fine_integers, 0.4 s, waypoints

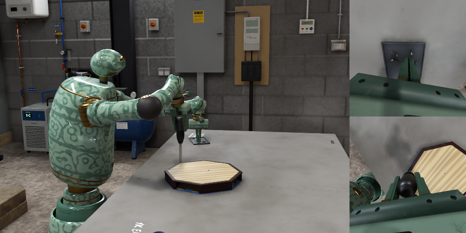R 490 -119 963, 13 23 -97, 87 -50 0, 36. L 611 381 775, -1 -2 -100, -100 9 0, 2. Base. Camera 417 -1952 1373, 3 98 -19, 100 -3 -2
48986,-11935,96300,-25863,-14952,-3374,3579,61134,38099,77540,21038,-23063,179,172,0,0,0

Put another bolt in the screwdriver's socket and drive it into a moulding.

49012,-11951,95802,-25875,-14943,-3313,2584,61148,38187,79578,21017,-23048,179,40,-2,-11,-4
